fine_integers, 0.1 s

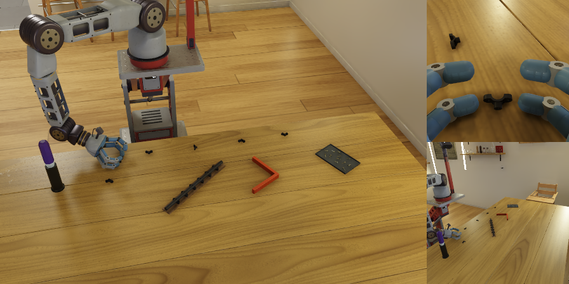R 546 -154 20, 34 83 -44, 92 -38 0, 39, tips 18 -28 131, 18 27 130, -18 27 131, -18 -27 130. Base. Camera 1806 -77 1125, -75 17 -64, 21 98 1
54623,-15364,1981,-18792,-12588,-11697,3915,1842,-2777,13061,1842,2738,13038,-1842,2734,13052,-1842,-2727,13047,0,0,0

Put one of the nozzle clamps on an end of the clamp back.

54615,-15365,2031,-18785,-12586,-11704,3961,1842,-2730,13122,1842,2714,13054,-1842,2703,13116,-1842,-2823,13048,1,1,0
